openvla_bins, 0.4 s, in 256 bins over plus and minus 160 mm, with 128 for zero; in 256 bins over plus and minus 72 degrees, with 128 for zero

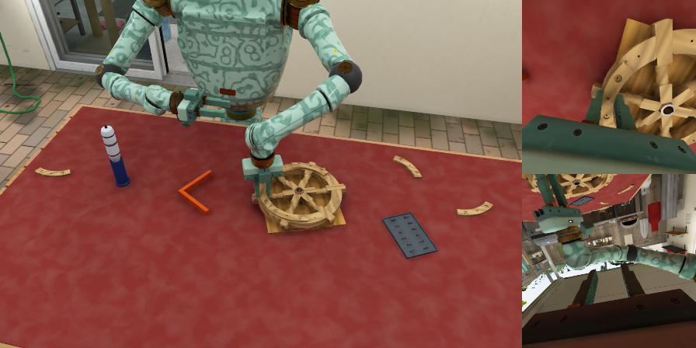R -108 -189 1270, 97 15 -18, 23 -66 72, 42. L 5 53 1316, 1 74 68, 99 -12 11, 22. Base. Camera 985, -1 -73 -68

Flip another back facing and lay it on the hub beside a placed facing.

128 128 128 128 128 128 97 145 111 122 128 116 117 112 128 128 128
